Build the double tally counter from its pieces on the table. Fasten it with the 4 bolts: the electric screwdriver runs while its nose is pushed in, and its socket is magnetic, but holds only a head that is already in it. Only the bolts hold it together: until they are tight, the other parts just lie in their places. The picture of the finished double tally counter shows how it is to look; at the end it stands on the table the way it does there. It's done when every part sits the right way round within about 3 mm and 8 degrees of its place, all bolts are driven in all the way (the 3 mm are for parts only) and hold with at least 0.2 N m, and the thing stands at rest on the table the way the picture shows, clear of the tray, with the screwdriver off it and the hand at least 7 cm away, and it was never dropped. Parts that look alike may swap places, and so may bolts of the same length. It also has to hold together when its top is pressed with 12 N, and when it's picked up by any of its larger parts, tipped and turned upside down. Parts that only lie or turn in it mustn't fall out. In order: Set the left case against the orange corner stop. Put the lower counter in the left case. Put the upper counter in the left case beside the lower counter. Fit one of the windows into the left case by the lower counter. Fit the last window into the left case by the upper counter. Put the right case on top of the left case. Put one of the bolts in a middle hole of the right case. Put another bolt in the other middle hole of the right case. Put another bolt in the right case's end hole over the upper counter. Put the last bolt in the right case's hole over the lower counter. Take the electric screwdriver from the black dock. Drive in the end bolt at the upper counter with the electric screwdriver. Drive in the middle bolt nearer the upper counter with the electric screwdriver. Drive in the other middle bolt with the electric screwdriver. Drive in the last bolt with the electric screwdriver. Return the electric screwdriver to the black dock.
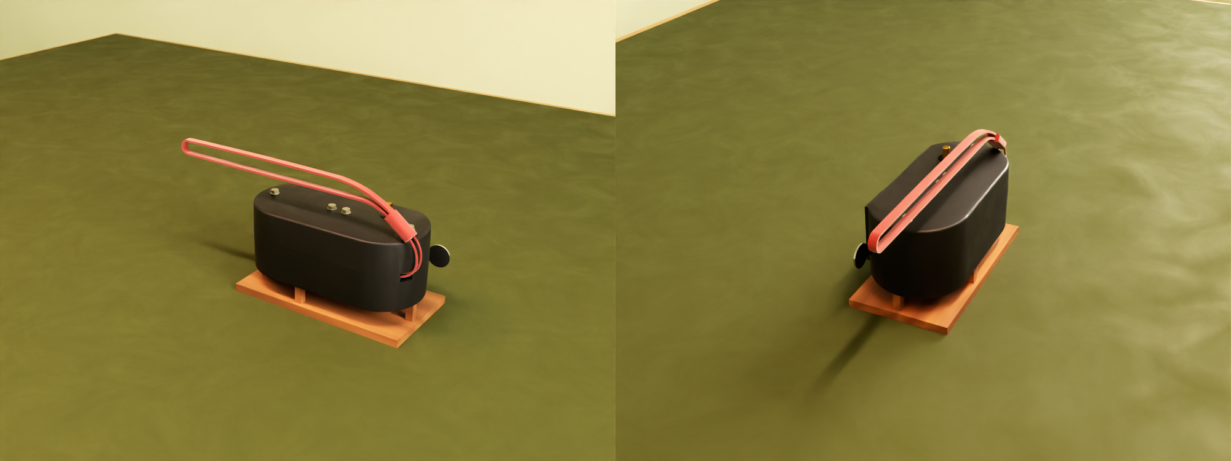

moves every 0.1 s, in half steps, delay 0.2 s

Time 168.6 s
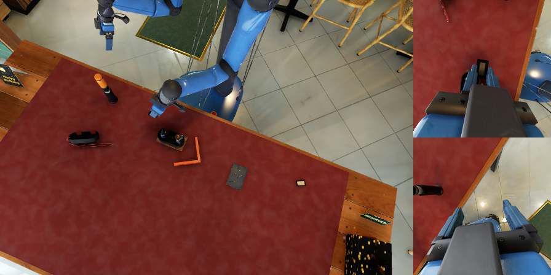C572 R391745451470594482456503590092e473724494 L458751359460592496540521589024e542724407

L513508494473520493500
L512508493473520493500
L513508494473522493500
L513508494473522493500
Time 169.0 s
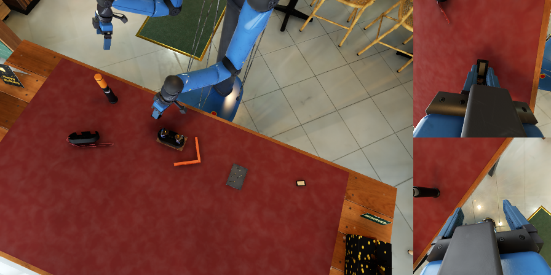C572 R389745451467593483454500589092e473724494 L461753358462591483555537575024e546725411

L513508494471520492500
L510508494473520491500
L511508495473522491500
L511508495473522491500
